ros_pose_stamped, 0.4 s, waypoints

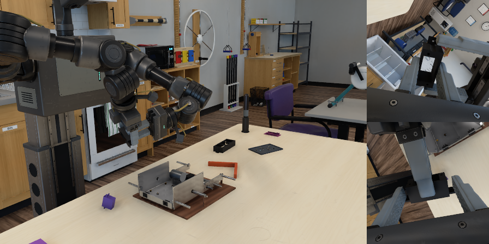R 454 -91 294, -36 42 -83, 84 -24 -49, 73. L 451 -79 284, -41 -88 -25, 36 -41 84, 27. Base. Camera 1217 -822 602, -58 77 -26, 80 60 -2
right_pose: {position: {x: 0.4540, y: -0.0914, z: 0.2944}, orientation: {x: -0.788, y: -0.544, z: 0.033, w: 0.287}}
right_gripper: {position: 0.0734}
left_pose: {position: {x: 0.4511, y: -0.0790, z: 0.2844}, orientation: {x: 0.791, y: 0.035, z: -0.283, w: 0.541}}
left_gripper: {position: 0.0266}
base: {forward: 0.0000, left: 0.0000, turn_left: 0.000}

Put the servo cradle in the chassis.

right_pose: {position: {x: 0.4643, y: -0.1247, z: 0.3092}, orientation: {x: -0.795, y: -0.549, z: 0.028, w: 0.256}}
left_pose: {position: {x: 0.4458, y: -0.0497, z: 0.2577}, orientation: {x: 0.808, y: 0.113, z: -0.314, w: 0.486}}
left_gripper: {position: 0.0010}
